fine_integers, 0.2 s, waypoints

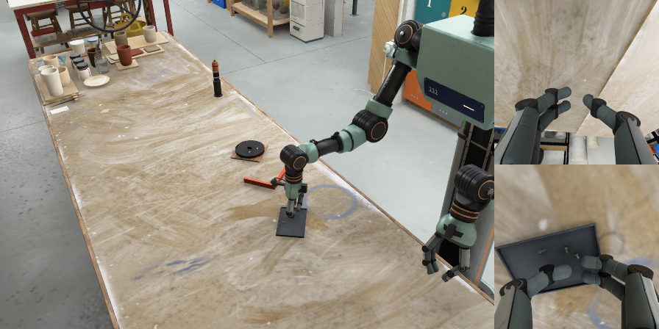R 556 -214 16, 0 0 -100, -74 -67 0, 12, tips 0 -15 129, 12 14 130, -12 14 131. L 500 360 226, 36 10 -93, -18 98 4, 17, tips 0 18 146, 12 -16 146, -12 -16 146. Base. Camera 1229 866 1108, -35 -75 -57, -89 46 -6
55573,-21350,1620,-28696,12765,51,1213,0,-1535,12932,1151,1404,13029,-1151,1373,13071,50039,36030,22584,-2441,27566,1007,1701,0,1807,14586,1152,-1596,14615,-1151,-1613,14637,0,0,0

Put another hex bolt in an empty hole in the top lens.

55790,-21506,1014,-29006,12056,41,1218,0,-1542,12926,1151,1413,13022,-1152,1430,12993,50038,36023,22581,-2443,27568,997,1713,0,1779,14577,1151,-1524,14607,-1151,-1623,14632,-1,-2,3
